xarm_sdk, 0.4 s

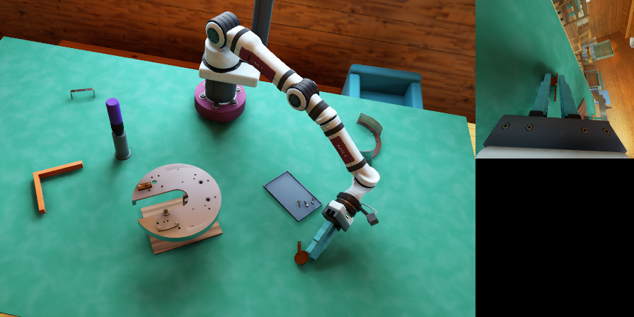R 497 345 24, 82 -45 -36, 6 -55 83, 16. Camera 1067 175 1042, -63 -6 -77, -18 98 7
arm.set_servo_cartesian([497.4, 345.0, 23.9, 113.5, -25.2, 50.5])
arm.set_gripper_position(174)

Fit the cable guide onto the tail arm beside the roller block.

arm.set_servo_cartesian([507.6, 339.2, 18.5, 113.5, -25.1, 50.6])
arm.set_gripper_position(175)
